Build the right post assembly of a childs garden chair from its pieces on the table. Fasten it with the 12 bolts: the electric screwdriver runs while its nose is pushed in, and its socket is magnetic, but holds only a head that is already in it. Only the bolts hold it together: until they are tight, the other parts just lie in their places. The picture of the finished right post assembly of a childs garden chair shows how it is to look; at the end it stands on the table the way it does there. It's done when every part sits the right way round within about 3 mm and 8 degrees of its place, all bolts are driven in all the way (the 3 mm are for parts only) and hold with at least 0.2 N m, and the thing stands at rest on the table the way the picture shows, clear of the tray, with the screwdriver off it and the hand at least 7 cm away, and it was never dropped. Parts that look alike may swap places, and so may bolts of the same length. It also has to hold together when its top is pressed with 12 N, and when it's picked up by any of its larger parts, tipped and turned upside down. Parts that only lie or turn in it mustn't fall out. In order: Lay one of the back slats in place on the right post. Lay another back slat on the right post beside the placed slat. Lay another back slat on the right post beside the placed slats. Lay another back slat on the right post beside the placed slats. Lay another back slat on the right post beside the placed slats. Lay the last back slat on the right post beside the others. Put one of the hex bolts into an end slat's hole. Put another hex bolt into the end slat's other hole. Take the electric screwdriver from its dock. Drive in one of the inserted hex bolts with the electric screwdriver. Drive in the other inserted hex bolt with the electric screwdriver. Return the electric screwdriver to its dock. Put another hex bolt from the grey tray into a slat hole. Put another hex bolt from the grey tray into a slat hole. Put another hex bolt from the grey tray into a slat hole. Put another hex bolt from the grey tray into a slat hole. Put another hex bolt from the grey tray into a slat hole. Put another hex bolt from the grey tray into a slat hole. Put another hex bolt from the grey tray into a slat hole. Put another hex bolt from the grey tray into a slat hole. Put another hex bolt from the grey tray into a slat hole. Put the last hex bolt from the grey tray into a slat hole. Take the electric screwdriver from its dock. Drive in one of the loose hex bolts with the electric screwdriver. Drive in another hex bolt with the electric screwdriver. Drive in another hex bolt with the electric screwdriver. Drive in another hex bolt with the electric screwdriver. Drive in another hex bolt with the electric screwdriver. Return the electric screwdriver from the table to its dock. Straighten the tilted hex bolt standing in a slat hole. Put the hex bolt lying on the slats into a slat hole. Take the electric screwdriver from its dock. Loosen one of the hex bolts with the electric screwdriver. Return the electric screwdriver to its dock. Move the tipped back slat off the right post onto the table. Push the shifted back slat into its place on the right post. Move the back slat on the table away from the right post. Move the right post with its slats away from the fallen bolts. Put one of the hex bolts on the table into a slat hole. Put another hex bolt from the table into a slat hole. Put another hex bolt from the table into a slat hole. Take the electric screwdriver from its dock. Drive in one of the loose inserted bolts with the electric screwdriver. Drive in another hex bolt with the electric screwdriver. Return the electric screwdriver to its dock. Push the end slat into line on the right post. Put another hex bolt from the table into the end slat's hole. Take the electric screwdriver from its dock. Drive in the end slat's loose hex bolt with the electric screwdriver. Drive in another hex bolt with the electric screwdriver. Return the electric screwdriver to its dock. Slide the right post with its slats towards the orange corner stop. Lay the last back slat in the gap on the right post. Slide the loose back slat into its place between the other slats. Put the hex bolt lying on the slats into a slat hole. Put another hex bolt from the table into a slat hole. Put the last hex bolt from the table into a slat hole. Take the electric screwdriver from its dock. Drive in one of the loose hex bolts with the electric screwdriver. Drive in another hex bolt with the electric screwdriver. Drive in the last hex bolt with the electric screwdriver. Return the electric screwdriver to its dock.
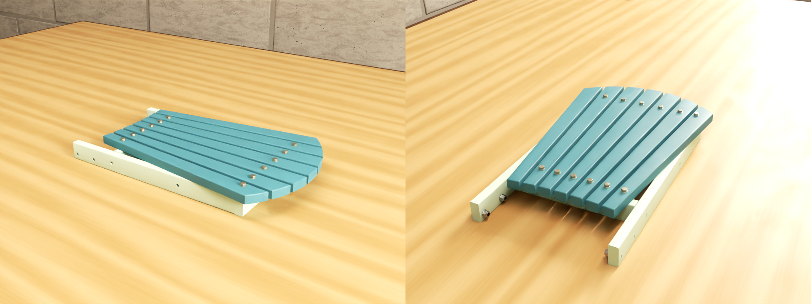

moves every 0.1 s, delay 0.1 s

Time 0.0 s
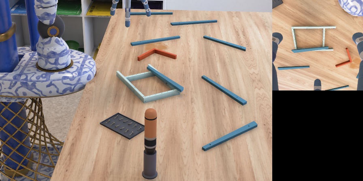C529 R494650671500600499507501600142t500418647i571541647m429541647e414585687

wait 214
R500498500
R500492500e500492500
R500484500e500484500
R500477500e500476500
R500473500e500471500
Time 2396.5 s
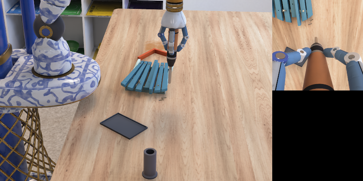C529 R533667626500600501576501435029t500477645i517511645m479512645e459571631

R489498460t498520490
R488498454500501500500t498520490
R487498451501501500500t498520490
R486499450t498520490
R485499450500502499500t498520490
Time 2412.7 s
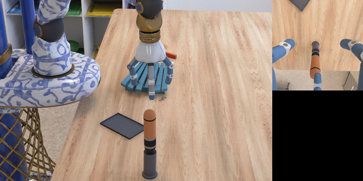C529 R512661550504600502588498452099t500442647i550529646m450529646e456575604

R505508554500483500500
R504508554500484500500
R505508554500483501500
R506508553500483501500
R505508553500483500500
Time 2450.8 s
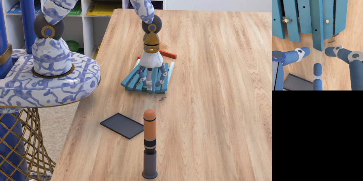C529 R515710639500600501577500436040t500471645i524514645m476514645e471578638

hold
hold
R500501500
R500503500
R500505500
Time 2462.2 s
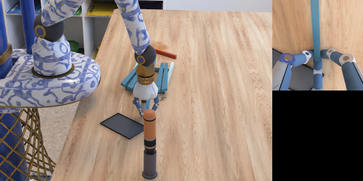C529 R509722604501600509577505436007t500487646i511507646m492505644e475586608

R500501500t501506497
R500501500t501506497
Rt501506497
R500501500t501506497
R500500500t501506497
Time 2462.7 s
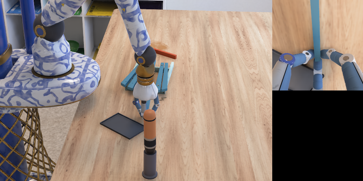C529 R509723604501600509577505436007t500487646i511506646m493505644e476586608

Rt501505497
Rt501506497i495493496
Rt501506497
Rt501506497
Rt501506497
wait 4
Rm500499500
hold
hold
Rt501506498
Rt501506498m501500500
hold
Rt501506497
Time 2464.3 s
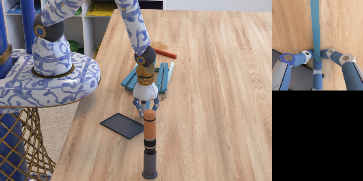C529 R509723604501600509577505436007t500487646i511507645m492505644e476586608

Rt501506497
Rt501506497
Rt501506497
Rt501506497
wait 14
Rt501506498
Rt501506498
Rt501506497
Rt501506497
Rt501506497i495493497m501499499
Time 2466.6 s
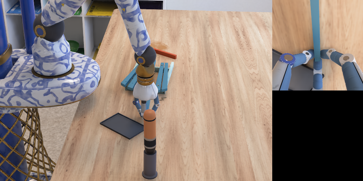C529 R509723604501600509577505436007t500487646i511507645m492505644e476586608

Rt501506497
Rt501506497
Rt501506497i495492496
Rt501506497
Rt501506497
Rt500503499i497496498
R500499500t500501500i500500501m500501500
Rt500499500i501501500m499501500
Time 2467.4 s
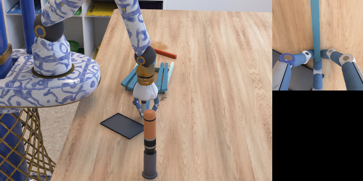C529 R510723604501600509577505436008t500486647i511507646m492505644e475586608

Rt500498500i502501500m498501500
Rt500498499m497501500
Rt500498499i502500499
Ri502500500
Rt500498500i502501500m497502501
Rt500495501i505503501m493504502
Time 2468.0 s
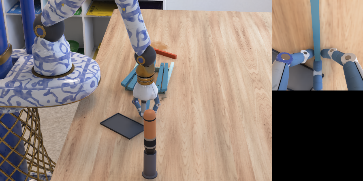C529 R510723605501600509577505436014t500484646i514508646m489506644e475586608

Rt500495501m493504502
Rm494503502
Ri502501500
Rt500495500i504502500m495503501
R500499500i504502500
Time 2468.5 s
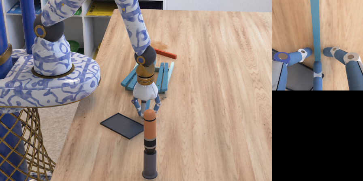C529 R510723604501600509577505436027t500478647i519511647m482510646e475586608

R500496500t500496500i504502500m496503500
R500492500t500497500i503502500m496502500
R500487500t500496500i504502500m496502500
R500482500t500494500i506503500m494503500
R501478504500496500500t500495500i505503500
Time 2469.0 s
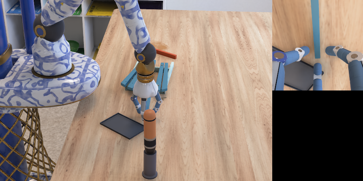C529 R510719604501600509577505436039t500472647i524514647m476514647e473584609

R502477510500488500500
R504481516499479499500
R505487520498471499500
R505491522498467499500
R505493522498466498500
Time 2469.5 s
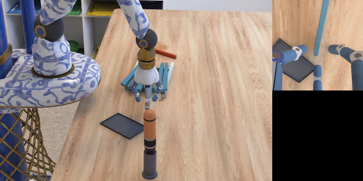C529 R511710610501600507591503460050t500467647i528516647m472516647e467578614

R505493523498465498500
R505493523498465499500
R506494523498465500500
R506494523498465500500
R505493523498466499500
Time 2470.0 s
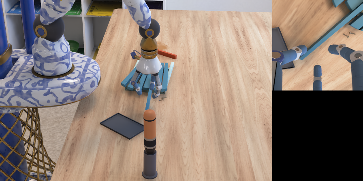C529 R513706622499600503598500522050t500467647i529517647m472516647e466576618

R505492522498467499500
R504493520498469500500
R504494518499473501500
R503496512500481500500
R502498505500491500500
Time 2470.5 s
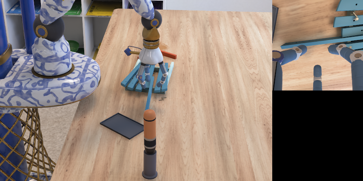C529 R515702634499600500570501571050t500467647i529517647m472516647e466576621

hold
hold
hold
hold
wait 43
R499503500501499500500t500502499i498499499m502499499
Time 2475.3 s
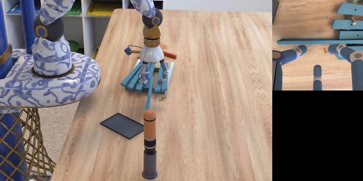C529 R515702635499600499564501577050t500467647i529517647m472516647e466576621

R496510500503499499500t500505499i494496498m507496498
R495516499505498499500t500507498i491495497m509495497
R494518499506498499500m508496498
R495517499506498499500t500497501i503502502m496502502
R495514499505498498500
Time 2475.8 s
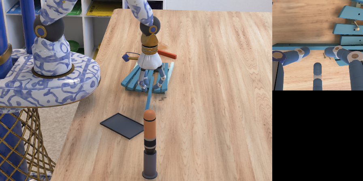C529 R513710635500600508562494578034t500473645i521512644m479512645e470579616

R497509499504499498500
hold
R499501500m499501500
hold
R500500500
hold
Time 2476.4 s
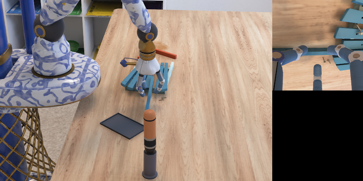C529 R512712635501599511561490579046t500469646i526515647m473515647e470580613

hold
R500501500
R500503500
R500505500
R500506500
R500506500
R500506500
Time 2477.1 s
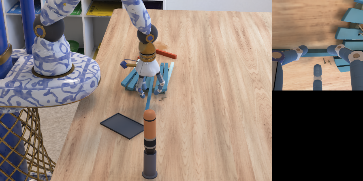C529 R512714635501599511561490579046t500469646i526515647m473516647e472582613

R500505500
R500505500
R500506500
R500506500
R500505500
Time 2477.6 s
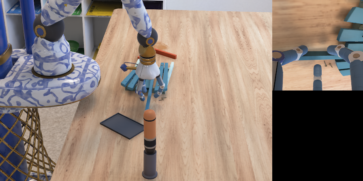C529 R512717635501599511561490579046t500469646i526515647m473516647e474583613

R500504499
R500504499
R500503500
hold
hold
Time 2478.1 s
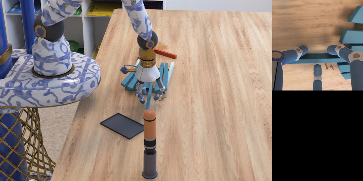C529 R512719634501599511561490579046t500469646i526515647m473516647e476585613

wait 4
Rt500503500i497498500m503498500
Rt500509500i492495500m508495500
Rt500512500i489494500m511494500
Rt500512500i489494500m511494500
Rt500509500m508495499
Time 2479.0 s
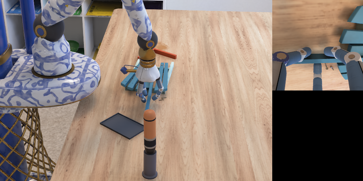C529 R512719634501599511561490579023t500481647i517510647m483510647e476585613

Rt500504498i494497497m506497497
Rt500505497i491495495m509495495
hold
R500500500t500504498
hold
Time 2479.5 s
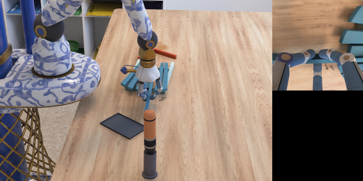C529 R512719634501599511561490579012t500486645i511504644m486508646e476585613

hold
Rt500503499
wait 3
R500498500
R500494500
R499490500
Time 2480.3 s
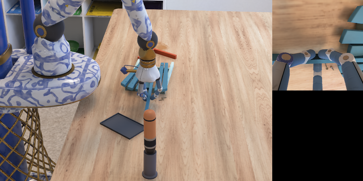C529 R512719634501599511561490579011t500486645i510504644m486508646e476585613

R499486500
R500484500500499501500
R500483500498499501500
R500482500497500501500
R500482501495500501500
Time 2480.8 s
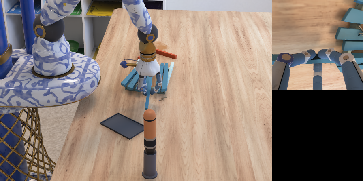C529 R512711634501600509560492579011t500487645i510504644m486508646e470579615

R501483501494500501500
R501484501494500501500
R500486500495500501500
R499492500497500501500
hold
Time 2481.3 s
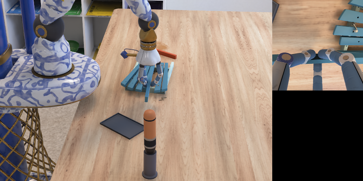C529 R512703634500600500560500580011t500487645i510504644m486508646e465575621

R500500500
hold
hold
hold
hold
Ri495500498
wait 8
Rm508495496
hold
Ri495501498
hold
hold
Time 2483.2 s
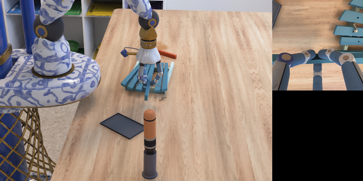C529 R512703634499600500560501580011t500487645i510504644m486508646e465575621

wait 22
R503500502
R509500507
R517501513
R524501518
R529500522i495501499
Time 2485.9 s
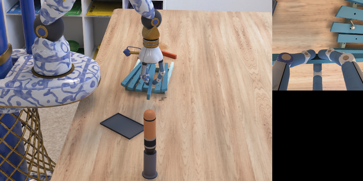C529 R516704638499600500560501580011t500487645i510504644m486508646e470578623

R533500525
R534500526500501499500
R534501526
R534501526
R534501526
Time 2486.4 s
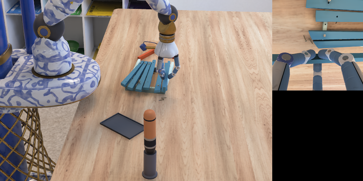C529 R533704652499600499561501579011t500487645i510504645m486508646e481586629

R535500526
R534500526
R534501526500501499500
R534502525
R533507523
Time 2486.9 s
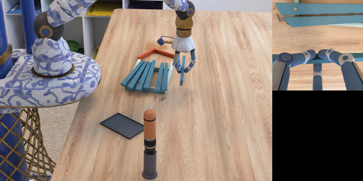C529 R550705667499600499562501579011t500487645i510504645m486508646e491598637

R531514519
R527520514
R521523508m509496496
R515524502i495500498
R511522499
